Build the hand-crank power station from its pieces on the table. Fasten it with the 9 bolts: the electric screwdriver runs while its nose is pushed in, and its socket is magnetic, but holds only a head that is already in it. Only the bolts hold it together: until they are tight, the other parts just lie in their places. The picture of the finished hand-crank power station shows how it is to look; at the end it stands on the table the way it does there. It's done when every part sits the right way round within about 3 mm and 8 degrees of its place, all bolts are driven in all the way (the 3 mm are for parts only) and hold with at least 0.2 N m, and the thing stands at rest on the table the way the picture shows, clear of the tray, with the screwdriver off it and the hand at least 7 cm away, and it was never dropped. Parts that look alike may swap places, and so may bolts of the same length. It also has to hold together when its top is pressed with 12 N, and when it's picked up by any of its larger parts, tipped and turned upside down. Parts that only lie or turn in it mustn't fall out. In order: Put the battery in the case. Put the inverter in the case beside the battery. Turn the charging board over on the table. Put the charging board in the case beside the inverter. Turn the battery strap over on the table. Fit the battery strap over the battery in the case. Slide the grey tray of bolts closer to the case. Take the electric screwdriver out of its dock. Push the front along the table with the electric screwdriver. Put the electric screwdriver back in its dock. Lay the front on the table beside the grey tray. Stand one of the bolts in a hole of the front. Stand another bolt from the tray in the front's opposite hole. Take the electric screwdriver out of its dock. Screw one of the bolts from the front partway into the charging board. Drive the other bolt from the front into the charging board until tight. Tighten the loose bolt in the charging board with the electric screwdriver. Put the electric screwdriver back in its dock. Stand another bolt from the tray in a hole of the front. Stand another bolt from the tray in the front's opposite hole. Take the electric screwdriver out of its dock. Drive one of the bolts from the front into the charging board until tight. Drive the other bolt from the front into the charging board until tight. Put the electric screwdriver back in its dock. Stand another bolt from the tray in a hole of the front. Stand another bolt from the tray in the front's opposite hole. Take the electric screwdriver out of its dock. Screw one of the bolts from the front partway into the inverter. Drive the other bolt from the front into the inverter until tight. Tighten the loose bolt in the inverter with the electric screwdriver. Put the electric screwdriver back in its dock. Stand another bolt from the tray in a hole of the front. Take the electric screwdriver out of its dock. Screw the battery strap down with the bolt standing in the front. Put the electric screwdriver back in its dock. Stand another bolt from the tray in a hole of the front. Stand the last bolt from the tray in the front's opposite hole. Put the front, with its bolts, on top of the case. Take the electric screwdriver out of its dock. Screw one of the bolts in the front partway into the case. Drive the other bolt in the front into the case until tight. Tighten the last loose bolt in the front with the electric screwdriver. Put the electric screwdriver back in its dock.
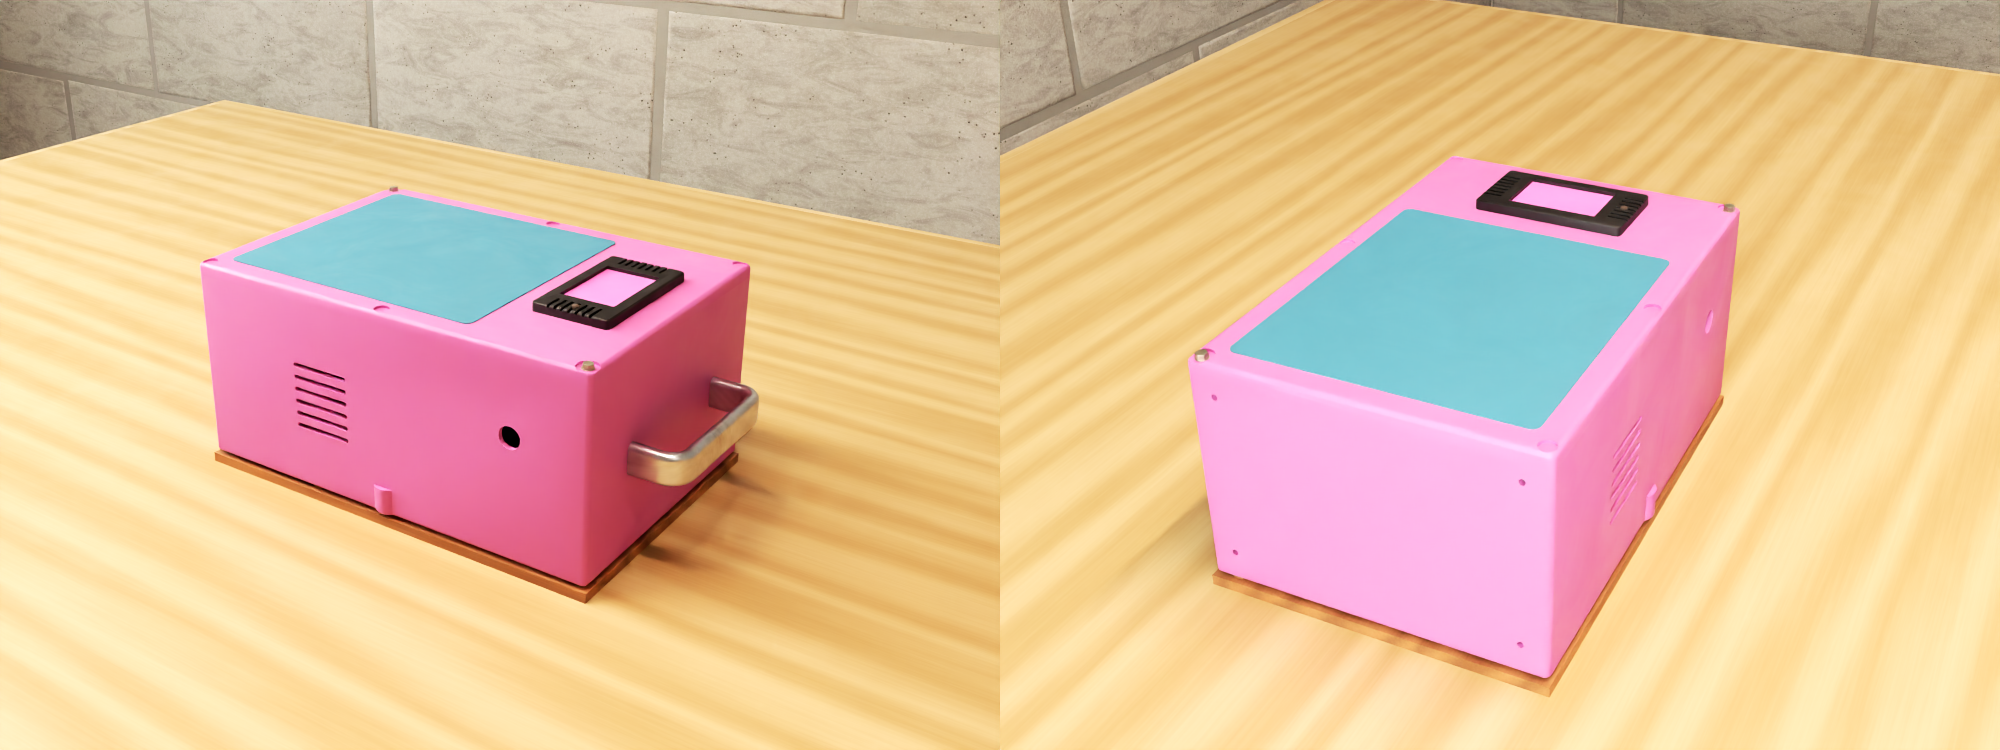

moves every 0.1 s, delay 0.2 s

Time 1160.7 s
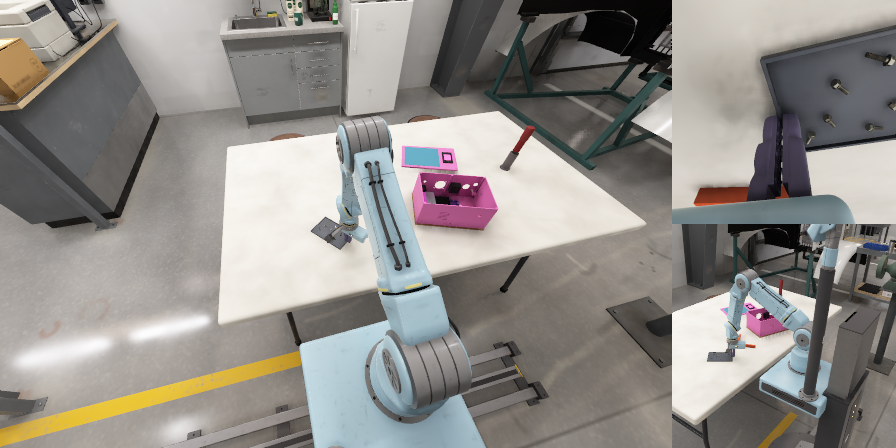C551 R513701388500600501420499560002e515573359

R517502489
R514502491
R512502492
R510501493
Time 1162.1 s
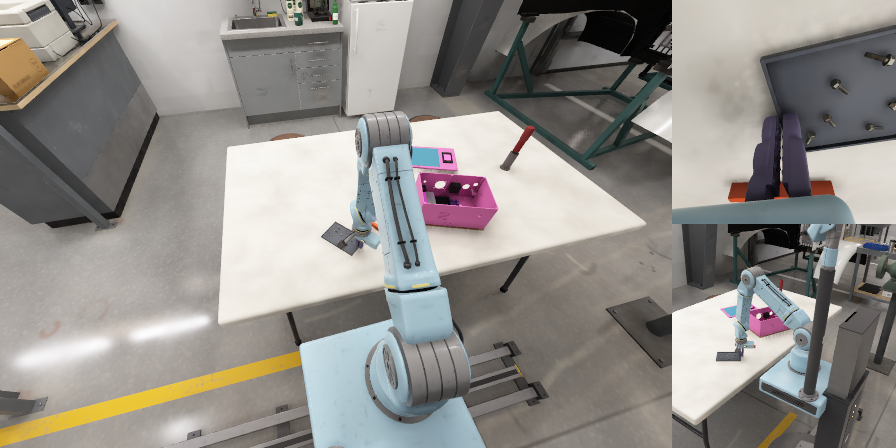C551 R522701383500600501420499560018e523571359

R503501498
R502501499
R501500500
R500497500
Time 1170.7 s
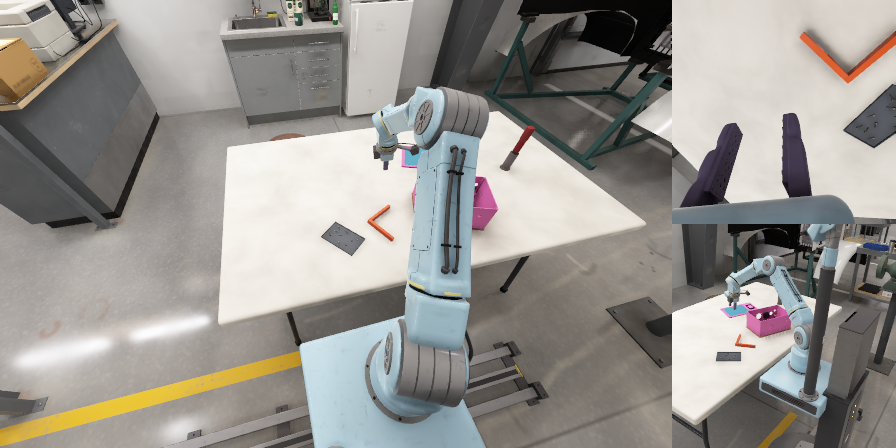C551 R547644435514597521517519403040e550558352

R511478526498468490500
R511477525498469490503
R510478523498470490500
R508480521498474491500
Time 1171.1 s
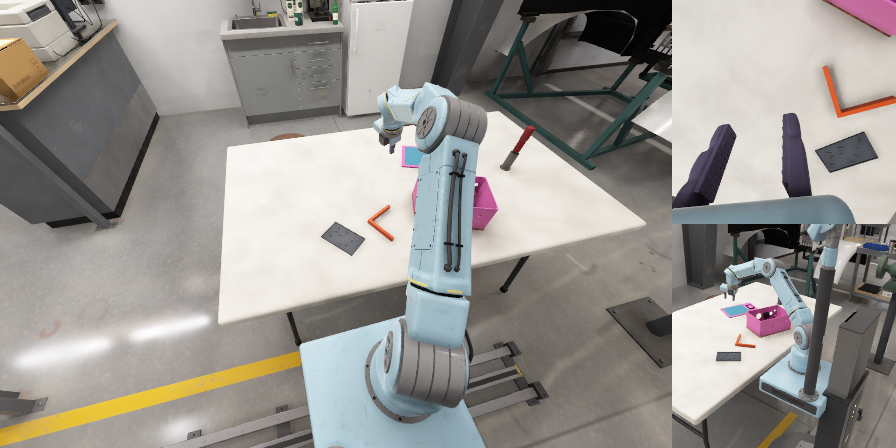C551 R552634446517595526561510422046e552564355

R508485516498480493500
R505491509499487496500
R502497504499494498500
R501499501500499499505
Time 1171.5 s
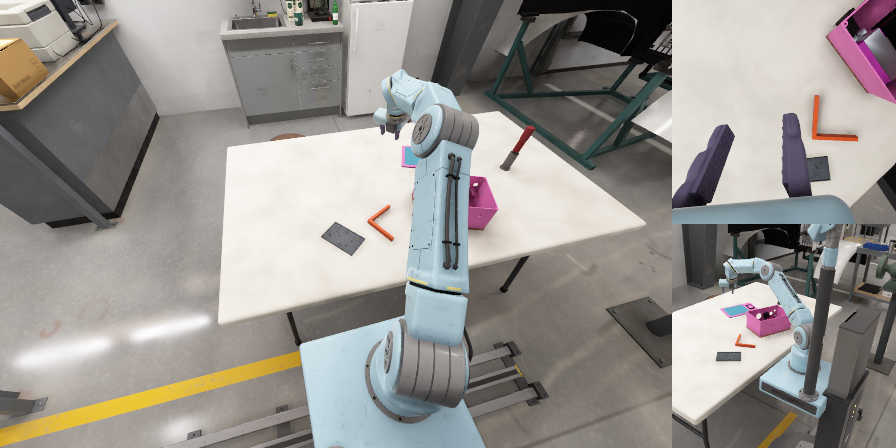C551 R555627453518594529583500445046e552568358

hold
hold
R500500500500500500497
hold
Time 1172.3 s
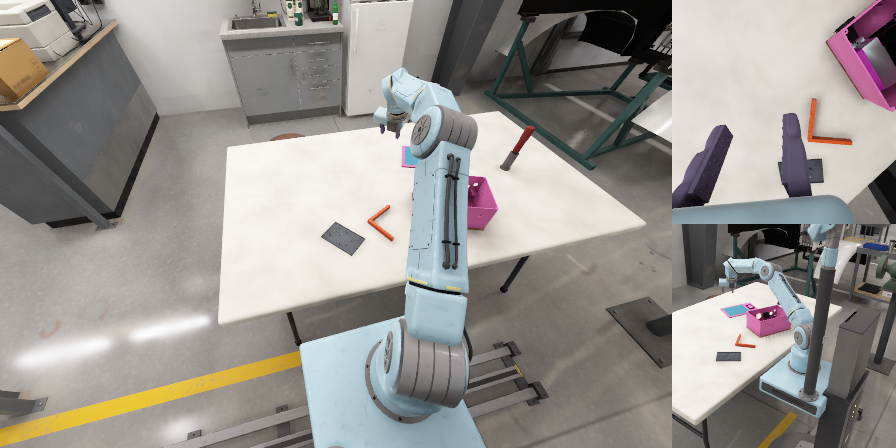C551 R555627453519594529583500445048e552569358

B500498500
B499492500
B499485500
B500479500
B500473500
B500467500
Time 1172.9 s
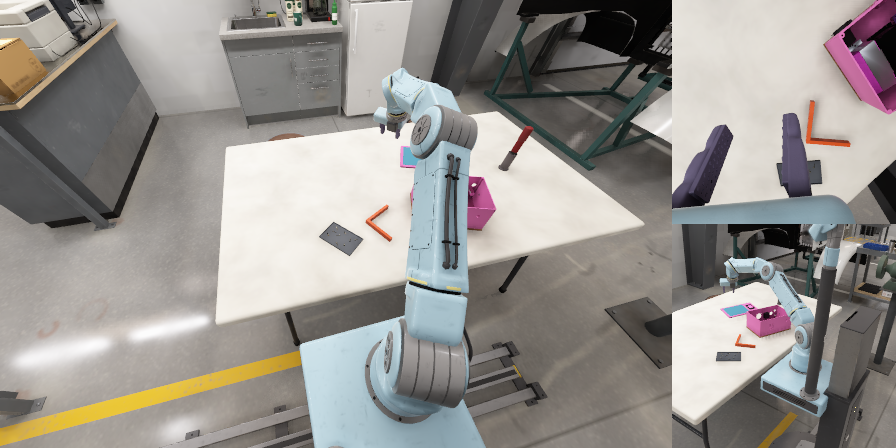C551 R555627453519594529583500445048e553568358

B499460500
B499455501
B499450501
R500500501 B499446500
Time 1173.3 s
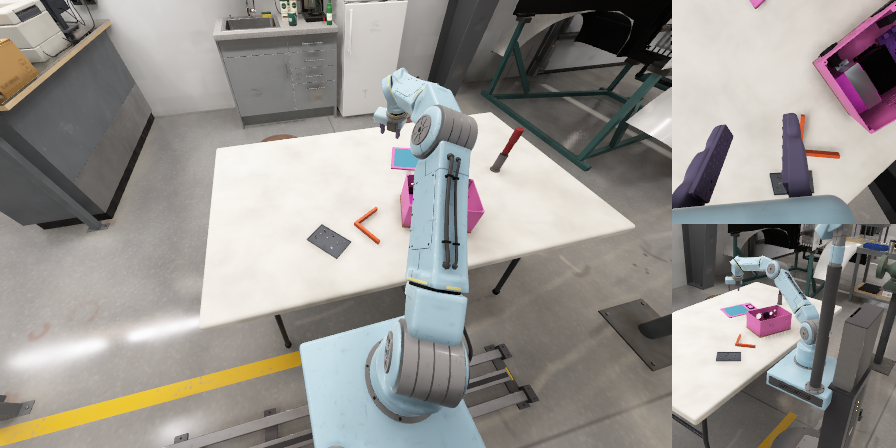C551 R555627453519594529583500445048e552569358

B499442500
B499439500
B499435501
B499432501
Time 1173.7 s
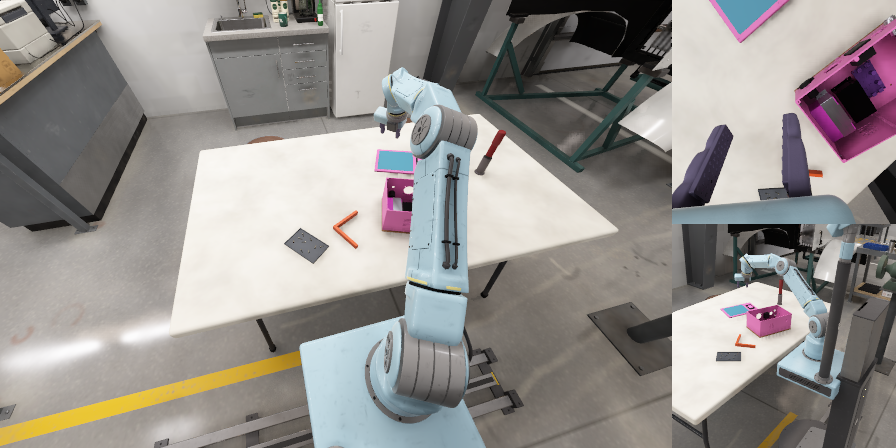C551 R555627453519594529583500445048e555569359

B499432500
B499430500
B499429500
B498429501
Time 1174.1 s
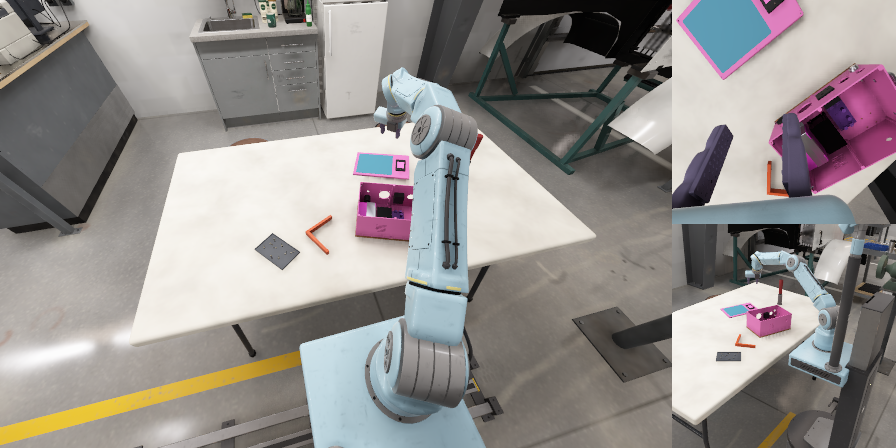C551 R555627453519594529583500445048e555569359

B498429501
B499431501
B499432500
B499435500
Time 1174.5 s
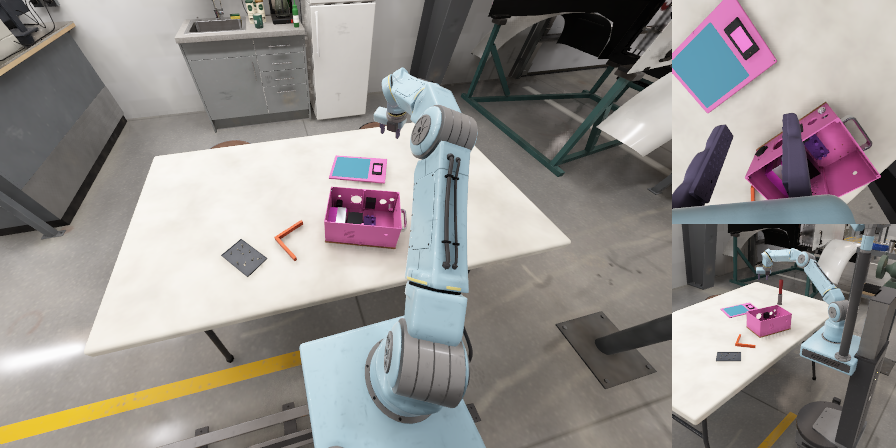C551 R555627453519594529583500445048e552569358

B499438500
B498441500
B498445500
B499449501
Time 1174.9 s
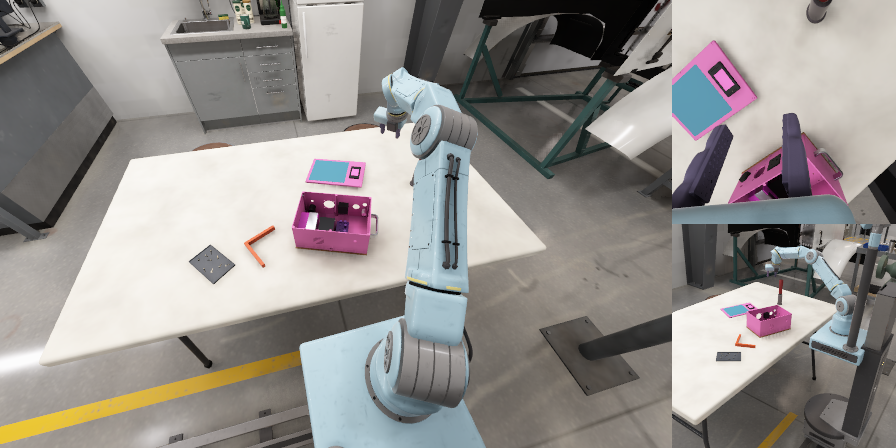C551 R555627453519594529583500445048e554569358

B500455501
B500460500
B499465500
B499471500
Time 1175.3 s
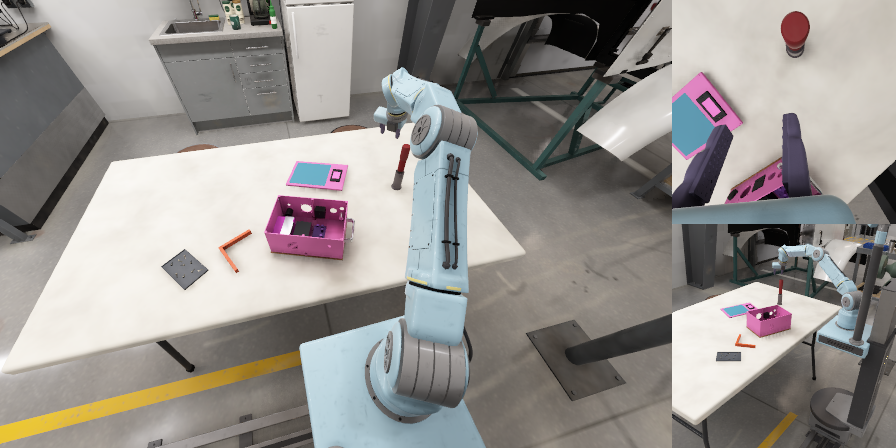C551 R555627453519594529583500445048e553569358

B499478500
B499484500
B500490500
hold
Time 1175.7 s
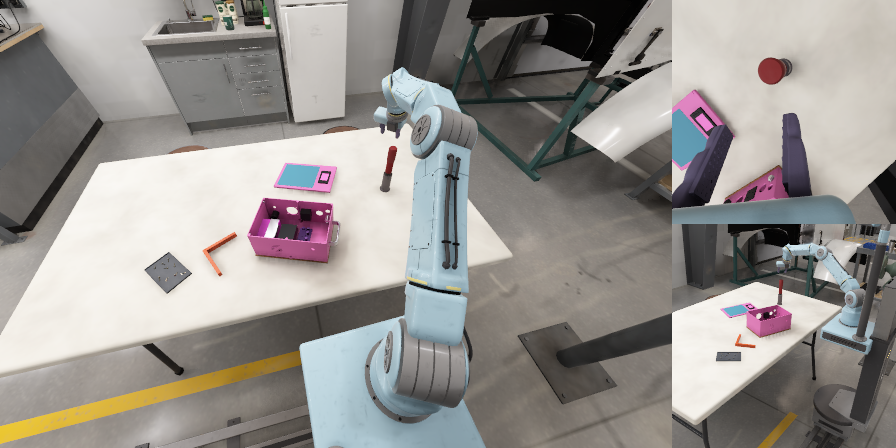C551 R555627453519594529583500445048e552569358

hold
hold
hold
hold
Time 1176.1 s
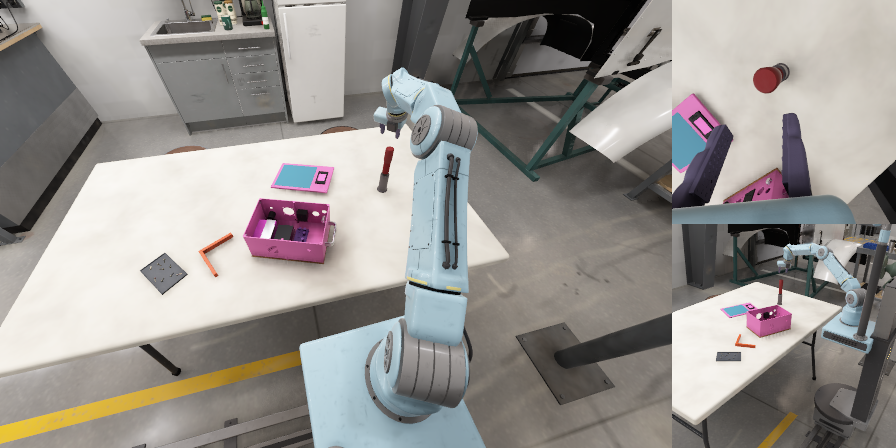C551 R555627453519594529583500445048e552569358

hold
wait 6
R501502501501500500500
R505507503503500498500
R509513505504500497500
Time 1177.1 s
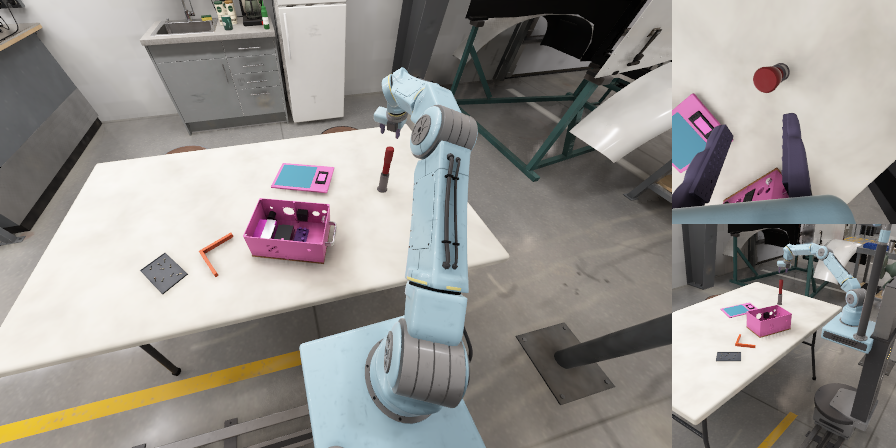C551 R555627453519594529583500445048e552569358

R511518507505500497500
R511520508505500497500
R508516506503500498500
R504511504502500499500
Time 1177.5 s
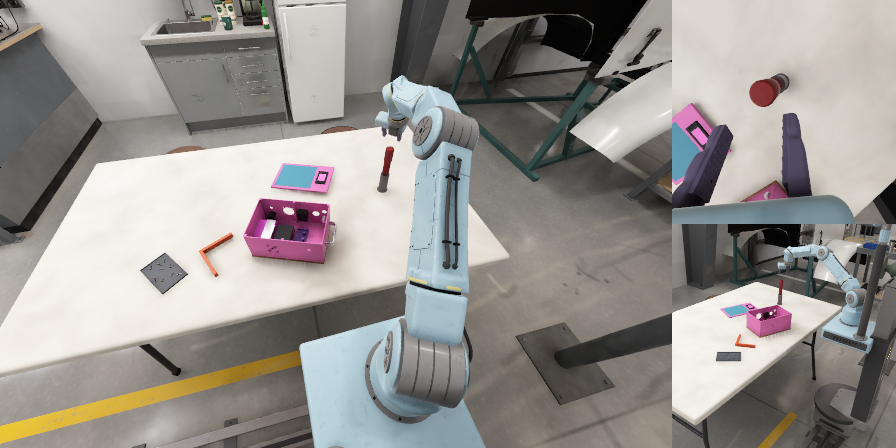C551 R559633455523591535583500445048e553570359

R502504503
hold
R500500500
hold
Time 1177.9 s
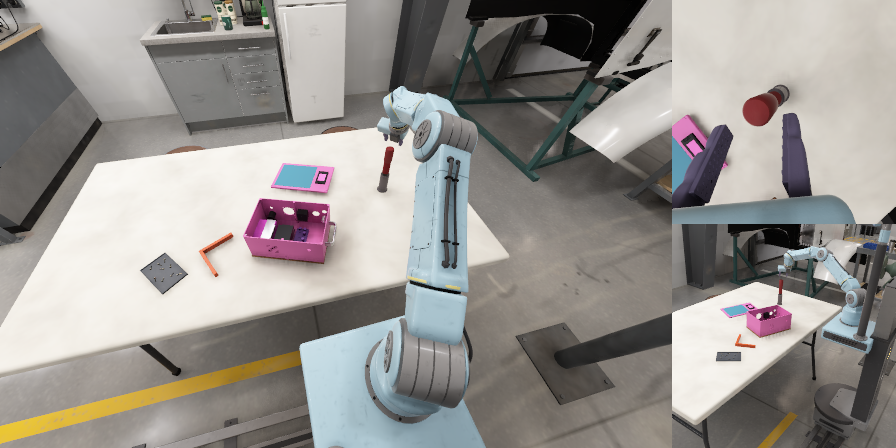C551 R561637457524590537583500445048e553572359

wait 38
R496500498
R489499493
R486503492
R488510494
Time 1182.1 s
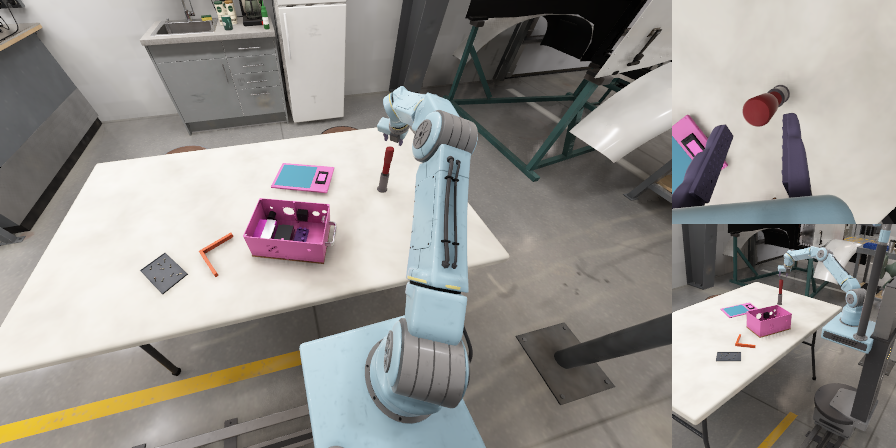C551 R559637456524590537583500445048e553570358

R494512498
R498506499
hold
hold
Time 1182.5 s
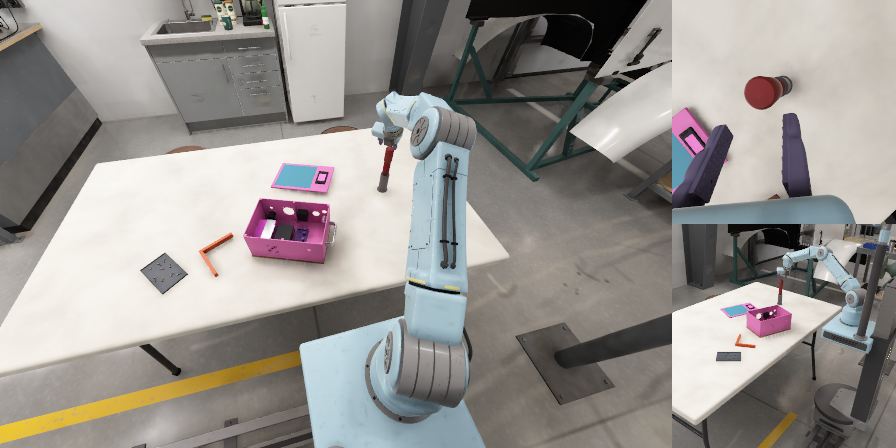C551 R555640454524590537583500445048e551570358

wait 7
R500501500
R502507502
R503513505
R504513505
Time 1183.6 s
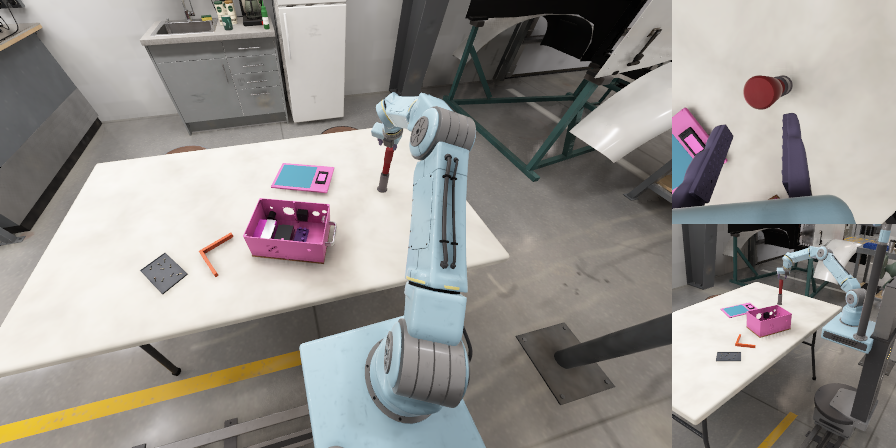C551 R555641454524590537583500445048e551570359

R503510504
R502508503
R502509503
R502508503
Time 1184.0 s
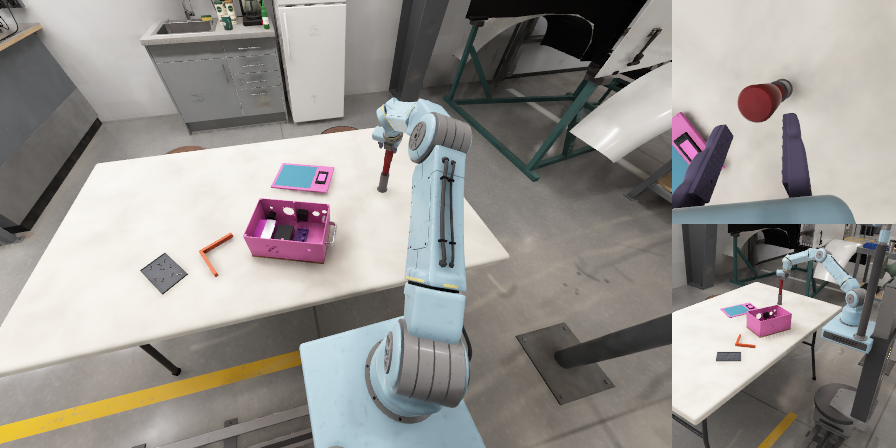C551 R557646456524590537583500445048e552574361

R502508503
R502509504
R502509504
R502508504
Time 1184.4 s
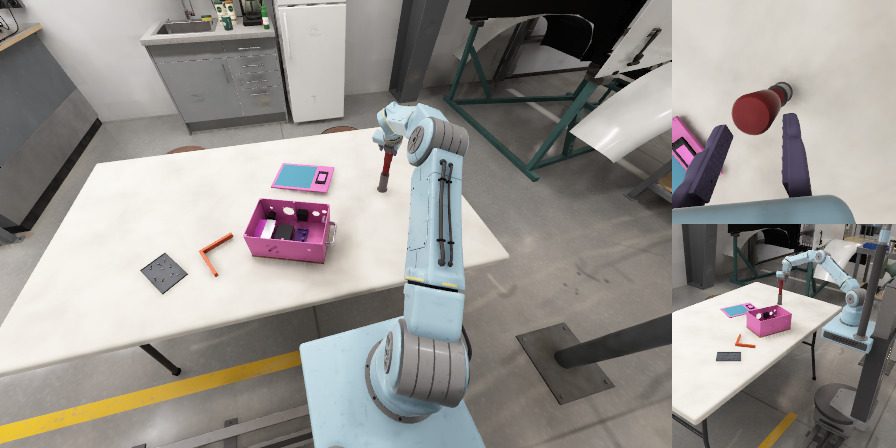C551 R557650458524590537583500445048e552578362

R502509504
R502509504
R502508504
R501508503
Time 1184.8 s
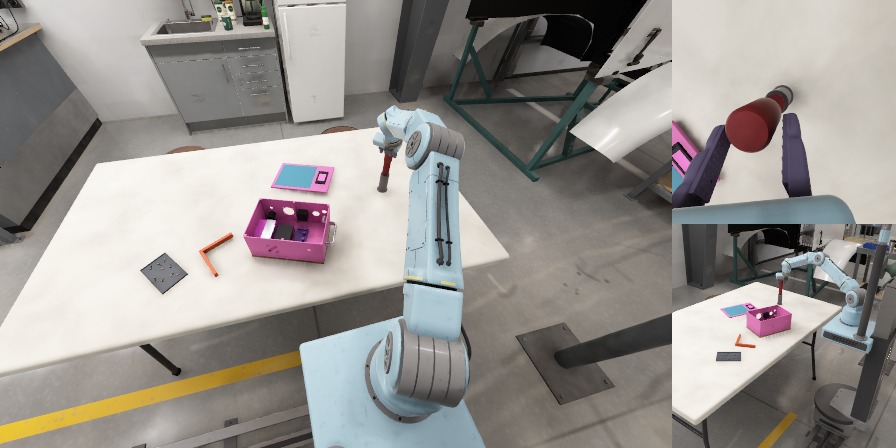C551 R559654460524590537583500445048e552582364

R502509504
R503508504
R502509503
R501506501
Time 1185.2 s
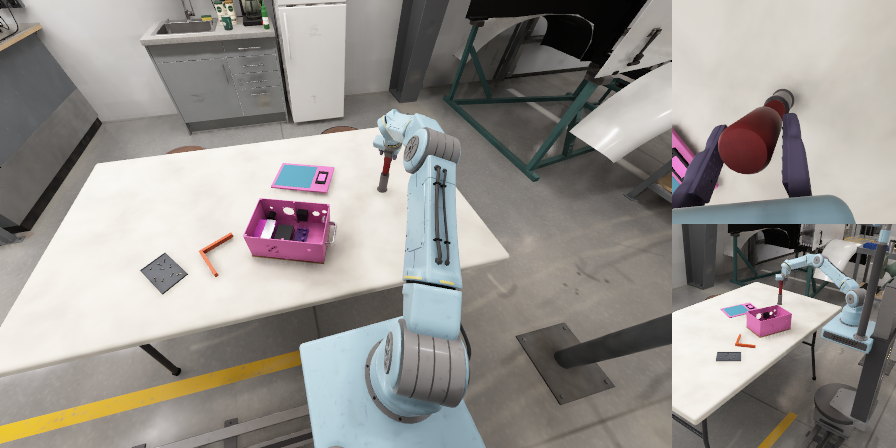C551 R559657461524590537583500445048e552586365

hold
hold
hold
hold
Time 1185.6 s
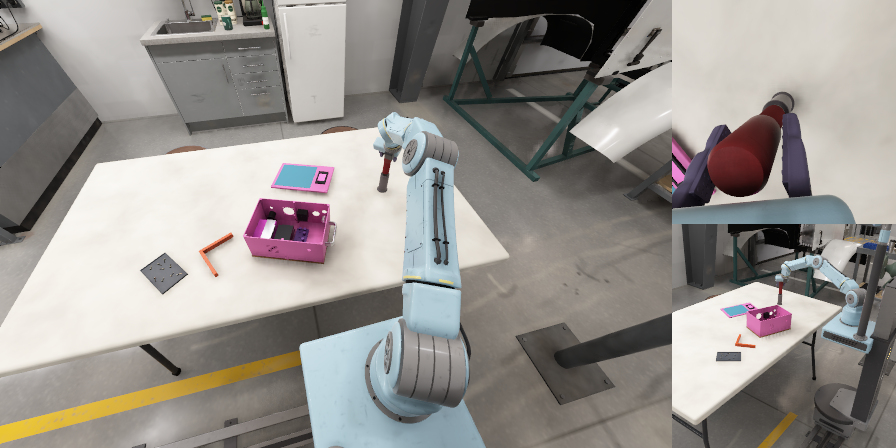C551 R560659461524590537583500445048e552587366

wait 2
R500500501500500500460
R500500501500500500460
R500500500500500500460
R500500499500500500465
hold
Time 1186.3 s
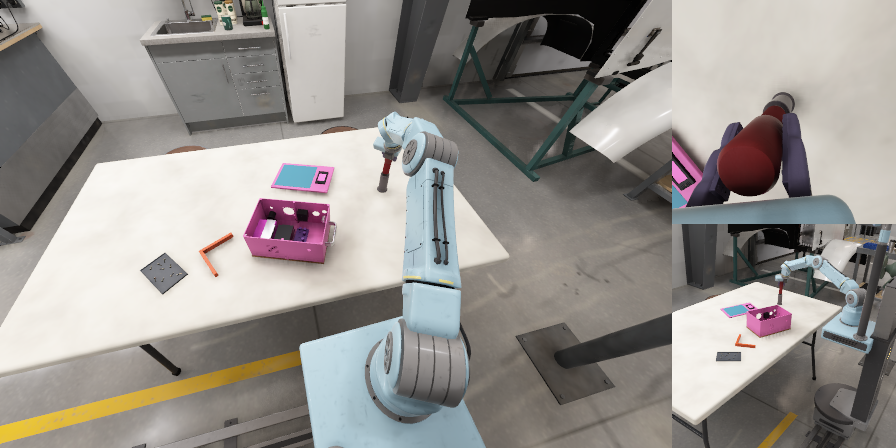C551 R560659462524590537583501445035e552587366

hold
hold
hold
hold
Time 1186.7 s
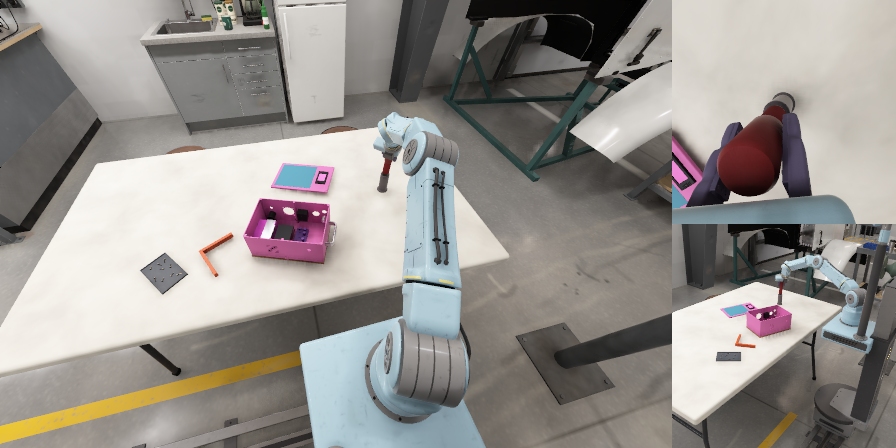C551 R560659462524590537583501445035e552587366

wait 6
R500496499
R500491499
R500485499
R500482500
R500477500
R500470500
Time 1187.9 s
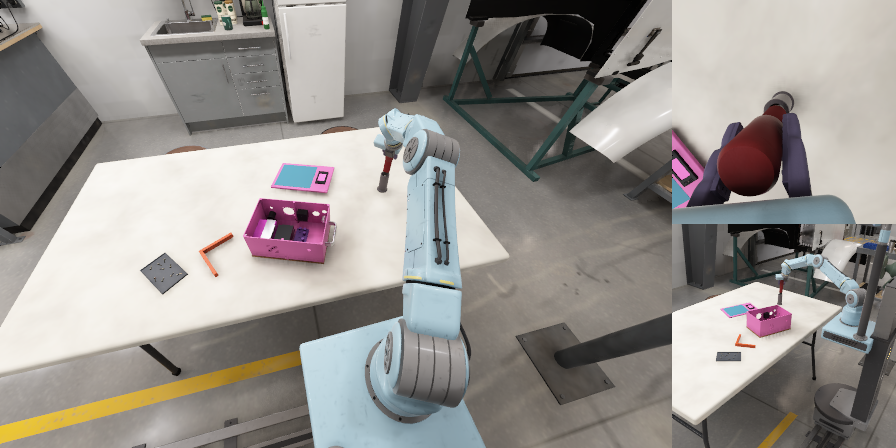C551 R560653461524590537583500445035e552584365

R500463500
R500460500
R501464501
R501472500
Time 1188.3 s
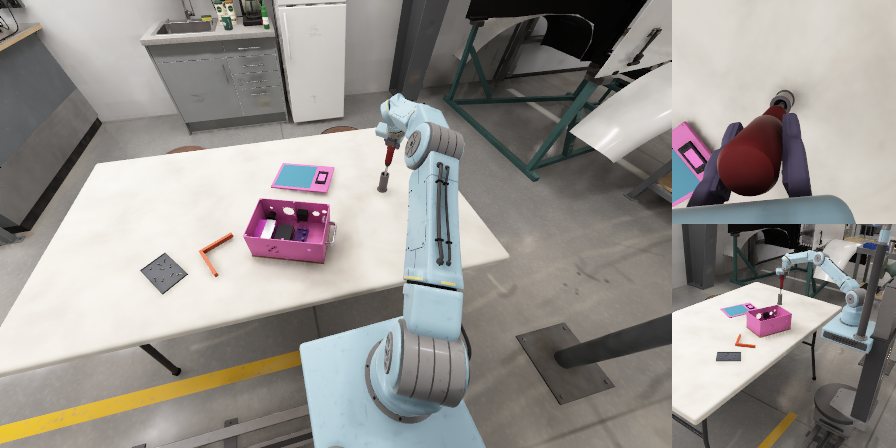C551 R560640461524590537583500445035e551578363

R501484500
R500492500
hold
hold
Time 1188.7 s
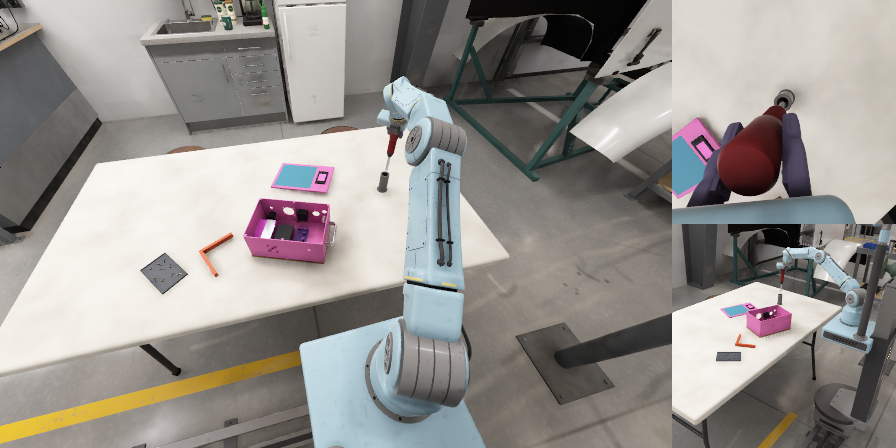C551 R560632461524590537583500445035e551576362

hold
hold
hold
R500499500
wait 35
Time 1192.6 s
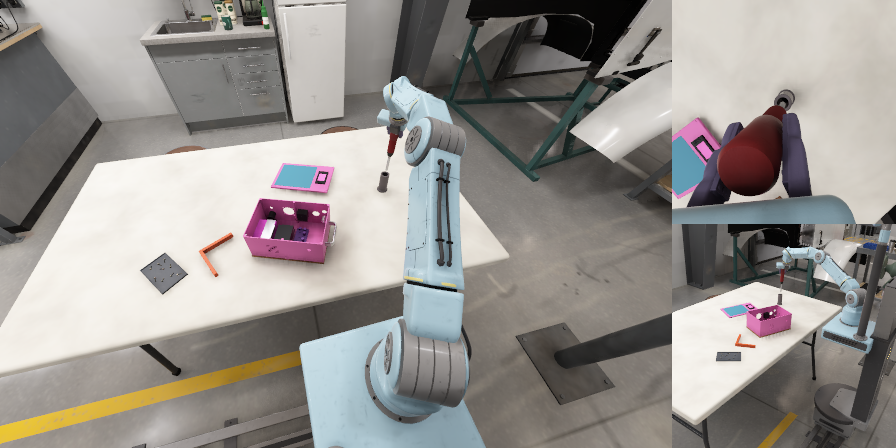C551 R560632462524590537583500445034e551576362

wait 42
R493502502502498500500
R482506507504495501500
R468511512507492501500
R459515517510489501500
R453517519512486501500
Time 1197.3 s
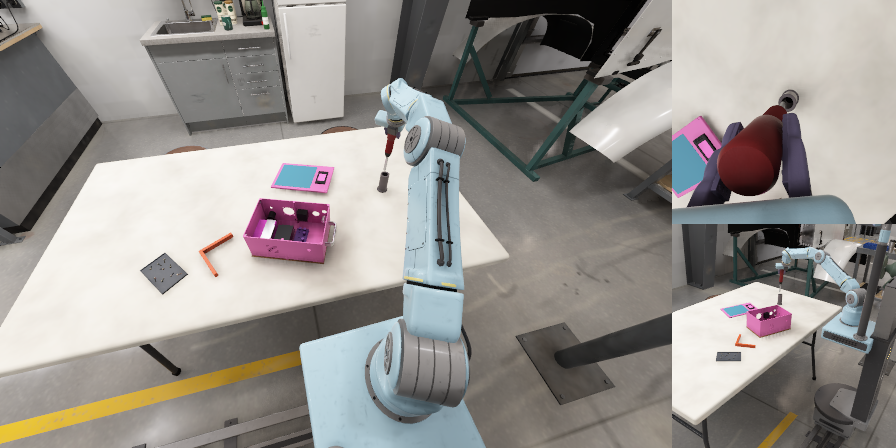C551 R553635465521588543587504450034e549577362

R450518520513486501500
R450518520513486500500
R450517519513486499500e483517507
R450517519514487499500
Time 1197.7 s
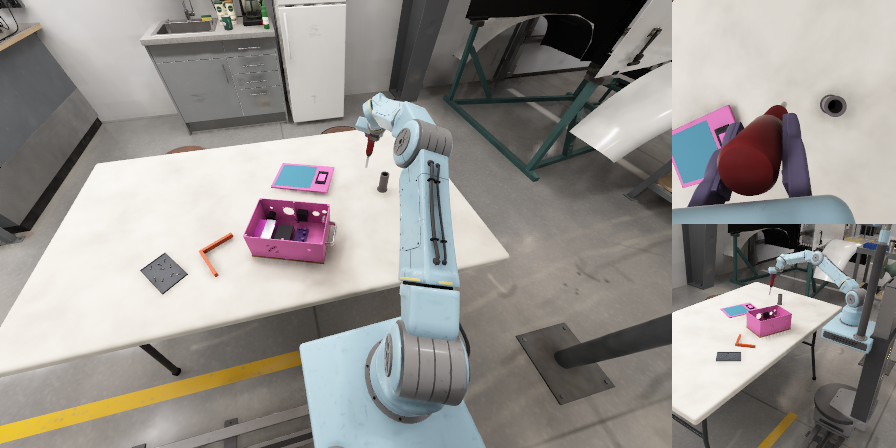C551 R535642472512580559594511467034e542581365

R450518520515487498500
R450517520515488497500
R452516518515489497500
R459513515513491497500
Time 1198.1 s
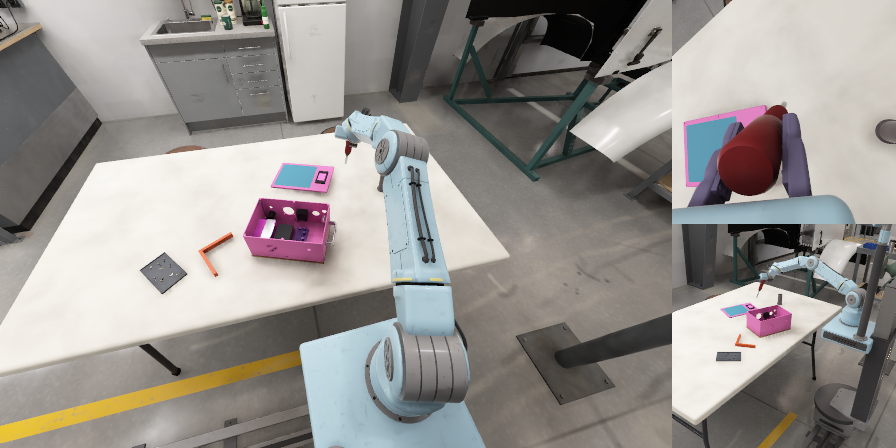C551 R514649481501565576599512488034e531590368

R468510512510493498500
R481506508506496499500
hold
hold
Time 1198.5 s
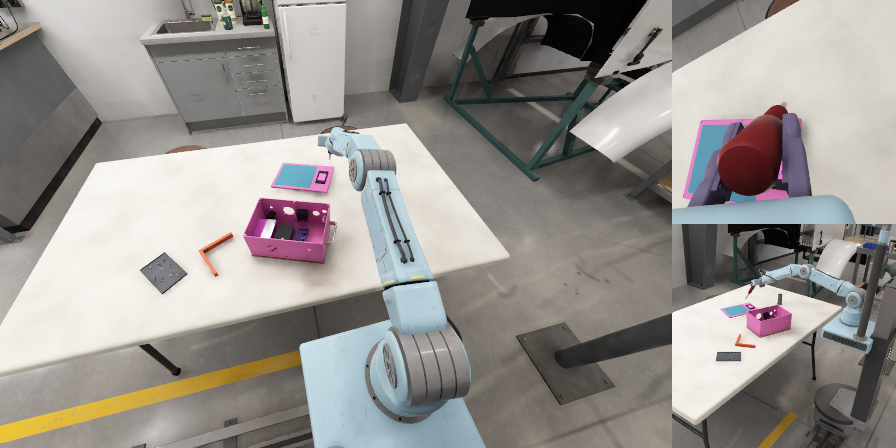C551 R498655487493553585600510502034e520601369

R500498500501500500500
hold
hold
hold
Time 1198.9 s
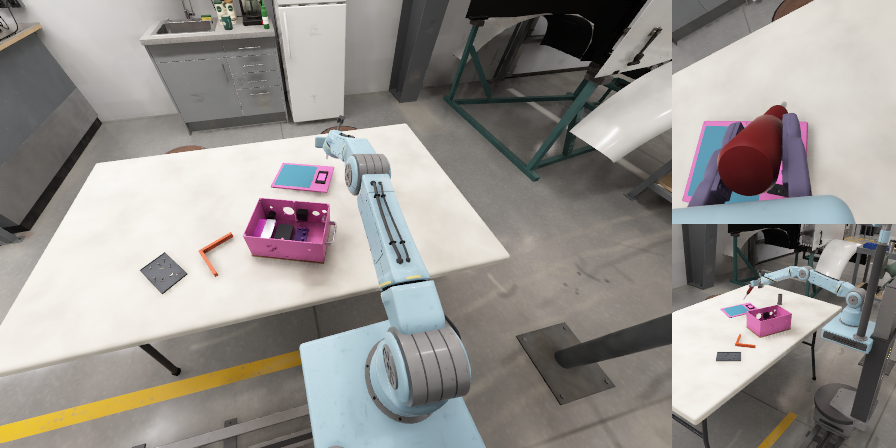C551 R497655487493551585600509503034e519601369

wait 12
R500500500
R500506500
R499512500
R499515500
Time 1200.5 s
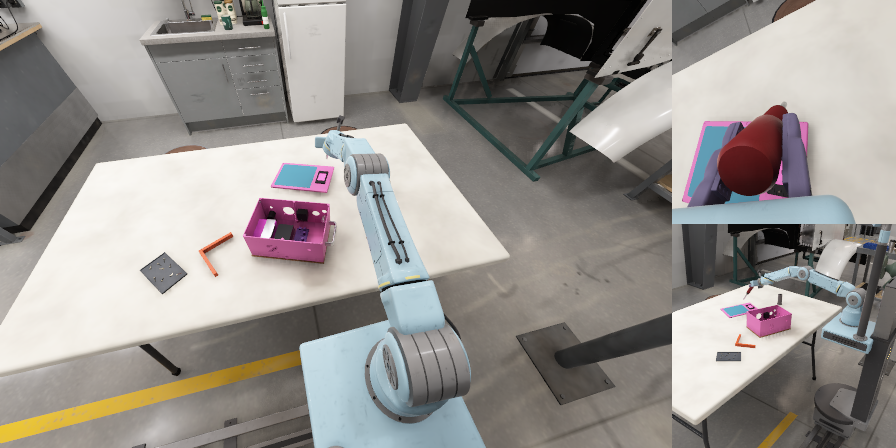C551 R497656487493551586600509503034e518602369

R500514500
R499512500
R499509501
R499505499
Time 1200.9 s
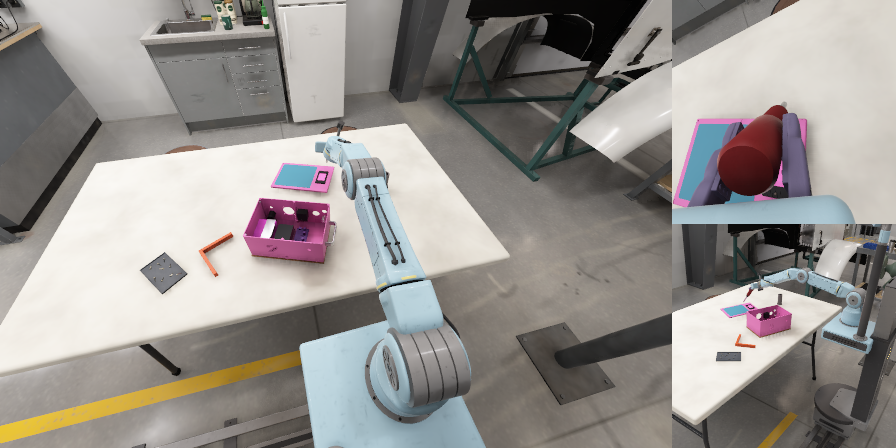C551 R497662487493551585600509503034e517606369

R498504497
R495501496
R493501494
R491503491
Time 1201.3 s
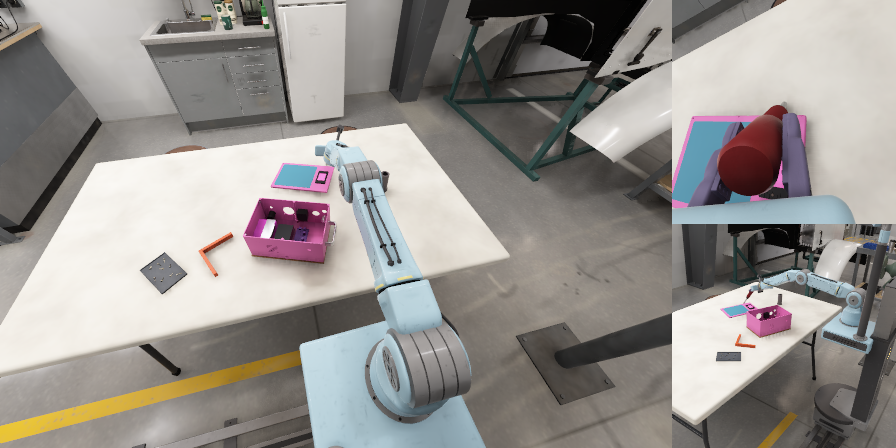C551 R496665486493551586600509503034e513607369

R490501490
R489501488500500500500
R488501486
R485500484500500500500
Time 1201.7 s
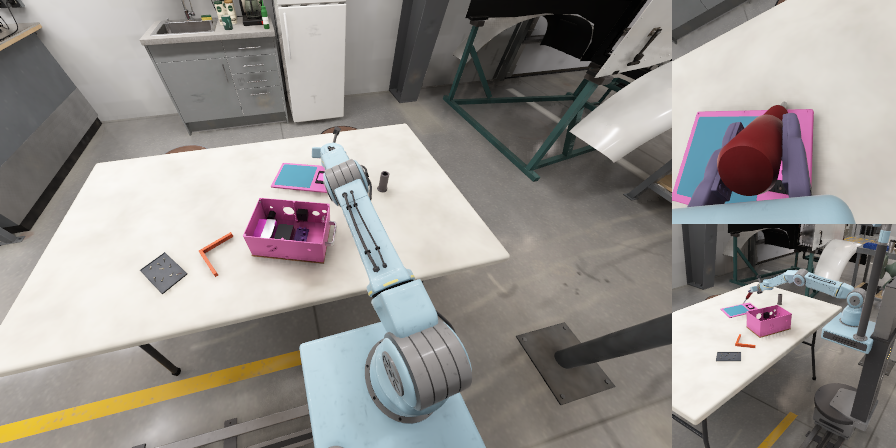C551 R492665483493550586600509503034e500606364

R485499483
R482500482
R481500483
R482501484
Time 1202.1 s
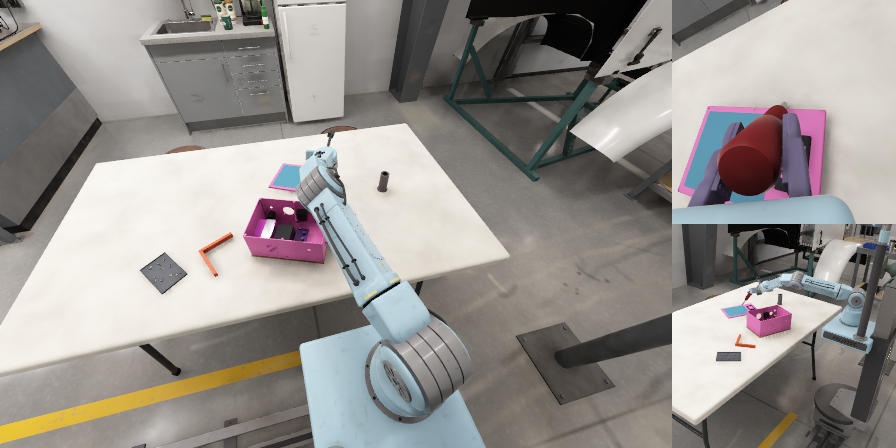C551 R485665478493549587600509503034e486606358

R483502484
R486503488
R493502493
hold
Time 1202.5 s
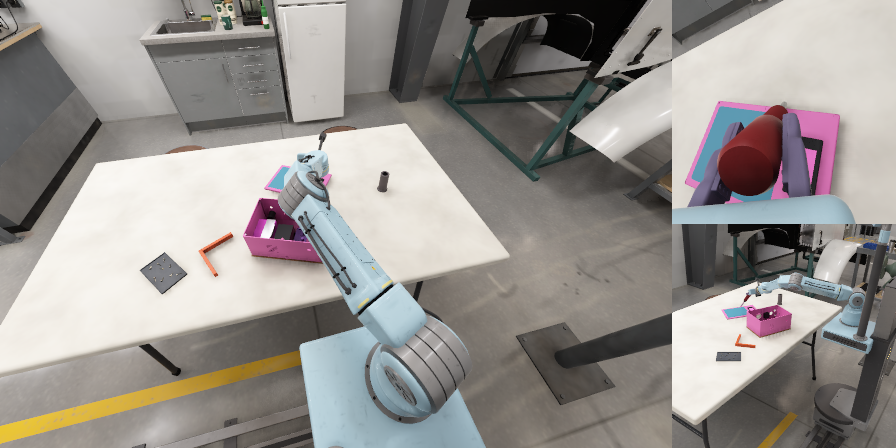C551 R478664472493549587600509503034e479606353

R500501498
hold
hold
hold
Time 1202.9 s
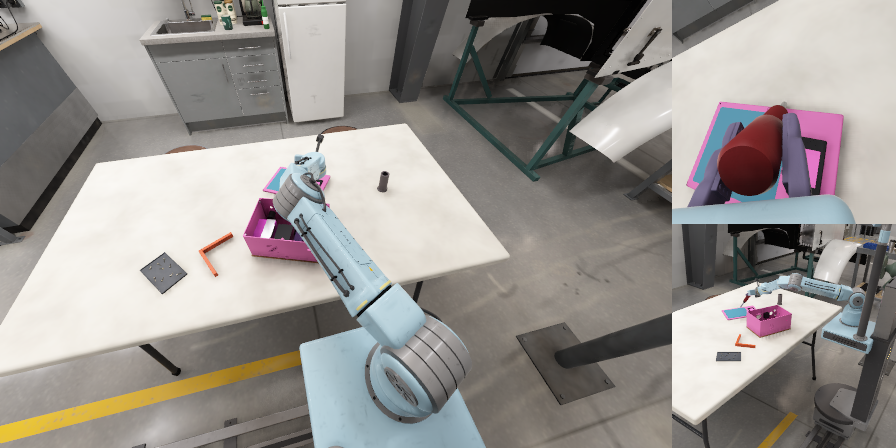C551 R477665471493549587600509502034e478606353

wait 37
R496500495497499500500
R490498490495499500500
R484497485494499500500
R484496485494500500500
R484497485495500499500
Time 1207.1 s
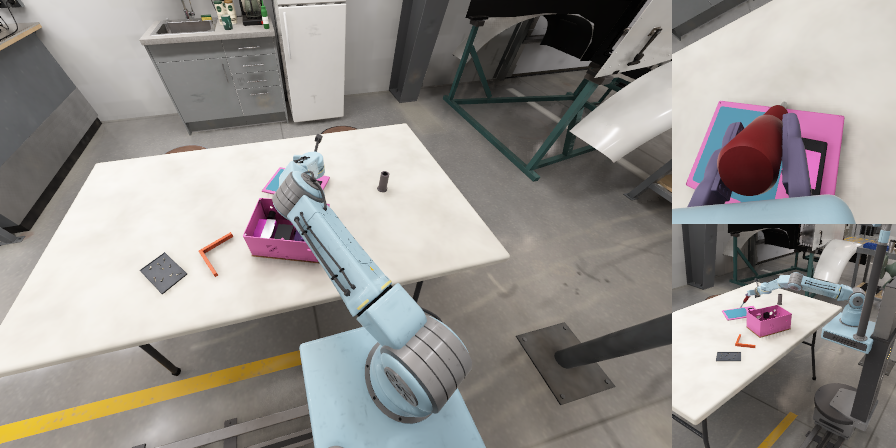C551 R474664469493552585600508503034e479600352

R484497484495500499500
R483497483494499500500
R485495484494499500500
R487497485494499500500
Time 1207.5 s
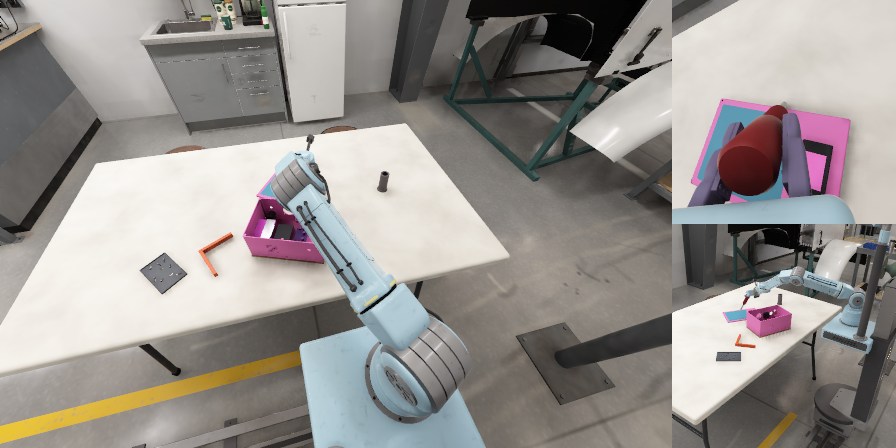C551 R467663463495558581600507501034e481592351

R489497488495500500500
R493498494496500501500
R498499500
R500498504
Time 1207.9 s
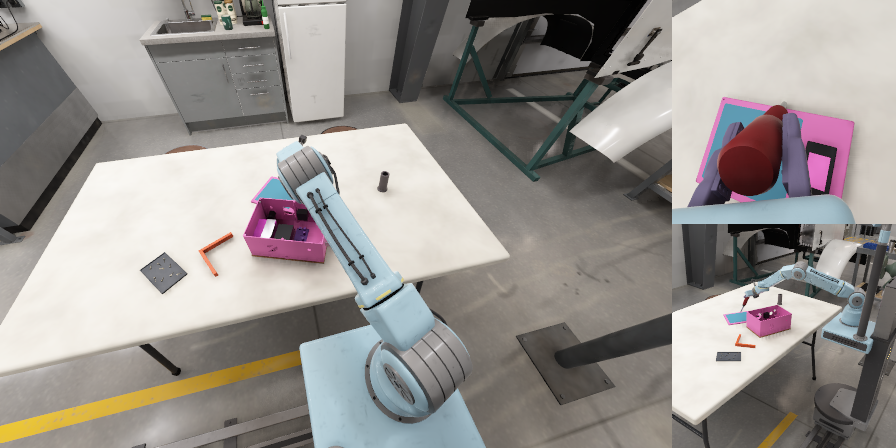C551 R462662457495564577600506501034e485586352

R500496505
R501489505
R501482505
R500478504
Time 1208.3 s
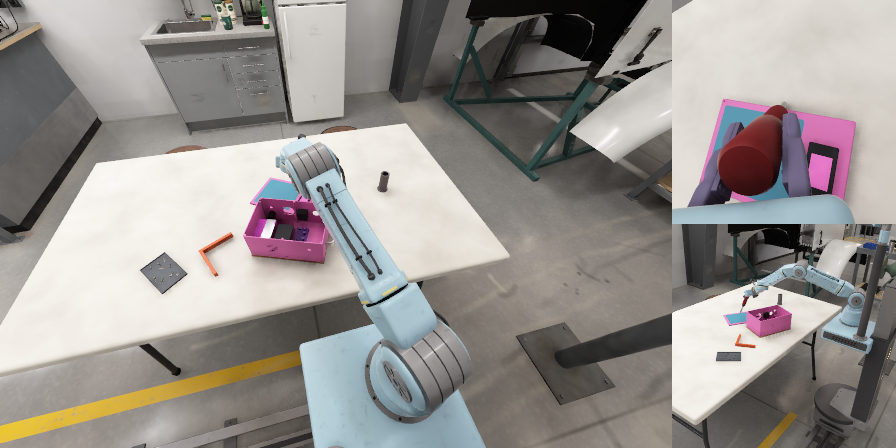C551 R461661459495565576600507502034e489586354

R500480503
R499486502
R500493501501500500500
hold
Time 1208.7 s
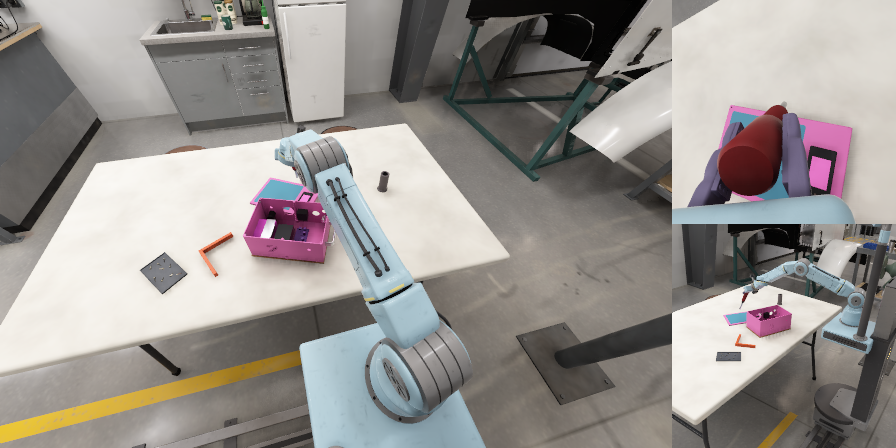C551 R462653460495564576600507502034e493582355

hold
hold
hold
hold
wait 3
